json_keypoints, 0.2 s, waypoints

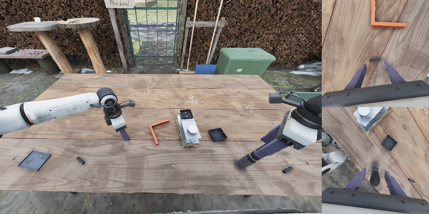R 304 -389 190, 1 0 -100, 64 -77 0, 70. L 470 183 52, 0 0 -100, -87 -49 0, 66. Base. Head -3 46. Camera 150 -4 581, 69 -4 -72, -5 -100 0
{"right": {"points": [302.9, -388.7, 309.5, 274.8, -354.2, 189.3, 332.7, -423.2, 189.7]}, "left": {"points": [470.1, 182.6, 172.0, 432.4, 161.8, 51.9, 507.9, 203.9, 52.0]}, "base": [0.0, 0.0, 0.000], "head": [-0.051, 0.804]}

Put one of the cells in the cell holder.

{"right": {"points": [325.6, -373.9, 322.5, 297.6, -339.3, 202.3, 355.4, -408.4, 202.7]}, "left": {"points": [470.5, 182.7, 171.8, 432.6, 161.9, 51.8, 508.2, 204.0, 51.9]}, "head": [-0.048, 0.805]}
